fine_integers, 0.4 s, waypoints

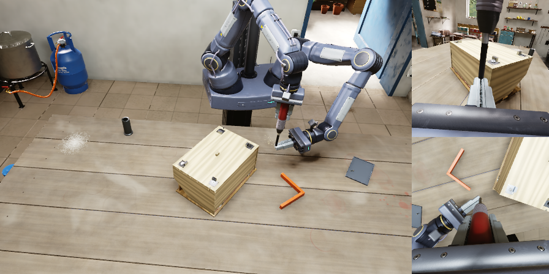R 469 -21 324, 0 0 -100, -42 -91 0, 31. L 469 -9 158, 8 -98 -16, -100 -9 0, 1. Base. Camera 1309 -476 1033, -73 14 -67, 18 98 1
46921,-2056,32424,-30652,6703,48,3134,46913,-934,15794,13987,-12793,11834,121,0,0,0

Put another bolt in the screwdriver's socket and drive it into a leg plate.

46925,-2062,32455,-30643,6703,86,2157,46900,-946,15822,13988,-12778,11831,1420,0,0,0
